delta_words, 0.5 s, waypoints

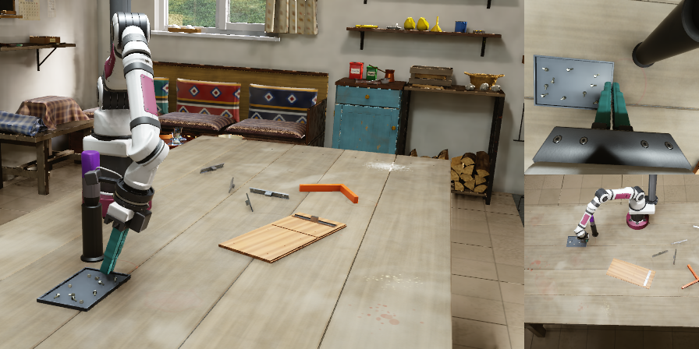R -268 464 1083, -33 94 9, 29 1 96, 3. Camera 1242, 1 25 97, 100 -4 0

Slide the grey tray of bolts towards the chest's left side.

R down 4 away 3 tipaway 1 open 15
